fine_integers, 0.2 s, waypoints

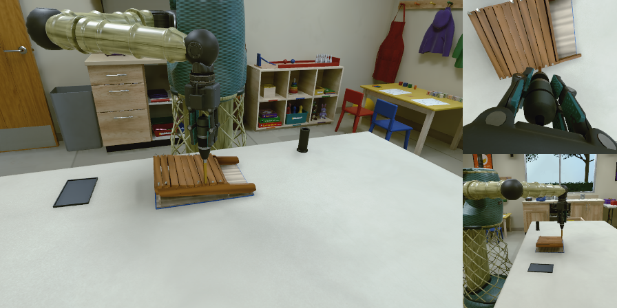R 743 -11 211, 0 0 -100, 36 93 0, 35. Base. Camera 1463 4 517, -89 8 -45, 8 100 2
74266,-1071,21142,-5721,-30880,-54,3517,0,0,0

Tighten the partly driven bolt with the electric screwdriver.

74276,-1097,21800,-5954,-30818,-23,2532,2,0,-7
